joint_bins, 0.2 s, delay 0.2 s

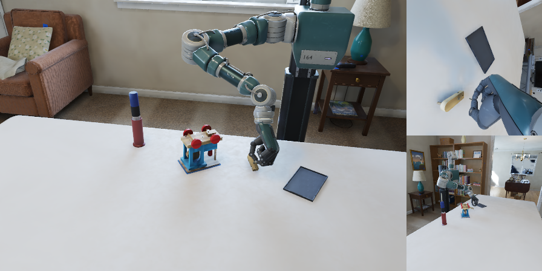R joints 80 58 -103 115 48 -56 -1, 512 -200 41, 26 -50 -83, 48 81 -34, 0, tips 17 41 106, 19 53 108, 7 45 63, -10 43 56, -22 41 51. Torso joints 644. Base. Camera 1397 -248 662, -85 -12 -51, -15 99 1

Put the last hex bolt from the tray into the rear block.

121 128 126 132 104 127 135 0 128 128 128 128 128 128 128 128 128 128 128 128 128 128 128 128 128 128 128
